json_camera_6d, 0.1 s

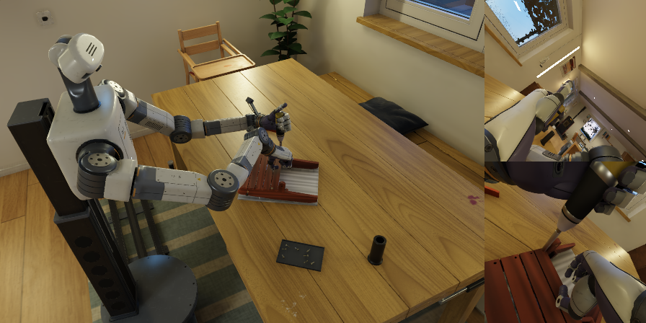R 157 29 1485, 8 77 63, 92 -30 25, 7, tips 18 31 107, 18 63 107, 7 43 74, -10 40 66, -21 39 59. L 141 -141 1390, -1 43 -91, -93 34 16, 0, tips 67 -94 79, 22 -50 87, 5 -45 83, -11 -42 79, -29 -46 75. Base. Camera 1037, -7 -77 -63
{"right": {"position": [0.157, 0.029, 1.485], "rotation": [-0.381, -0.561, 0.735, 0.922, -0.295, 0.252], "gripper": 0.007, "thumb": [0.018, 0.031, 0.107], "index": [0.018, 0.063, 0.107], "middle": [0.007, 0.043, 0.074], "ring": [-0.010, 0.040, 0.066], "little": [-0.021, 0.039, 0.059]}, "left": {"position": [0.141, -0.141, 1.390], "rotation": [-0.375, -0.840, -0.392, -0.927, 0.337, 0.164], "gripper": 0.000, "thumb": [0.067, -0.094, 0.079], "index": [0.022, -0.050, 0.087], "middle": [0.005, -0.045, 0.083], "ring": [-0.011, -0.042, 0.079], "little": [-0.029, -0.046, 0.075]}, "base": [0.000, 0.000, 0.000]}

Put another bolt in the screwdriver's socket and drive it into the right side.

{"right": {"position": [0.158, 0.029, 1.486], "rotation": [-0.381, -0.561, 0.735, 0.922, -0.294, 0.252], "gripper": 0.007, "thumb": [0.018, 0.031, 0.107], "index": [0.018, 0.063, 0.107], "middle": [0.007, 0.043, 0.074], "ring": [-0.010, 0.040, 0.065], "little": [-0.021, 0.039, 0.059]}, "left": {"position": [0.142, -0.138, 1.393], "rotation": [-0.368, -0.844, -0.390, -0.930, 0.333, 0.156], "gripper": 0.000, "thumb": [0.065, -0.095, 0.080], "index": [0.022, -0.048, 0.083], "middle": [0.005, -0.044, 0.078], "ring": [-0.011, -0.042, 0.076], "little": [-0.029, -0.045, 0.074]}, "base": [0.000, 0.000, 0.000]}
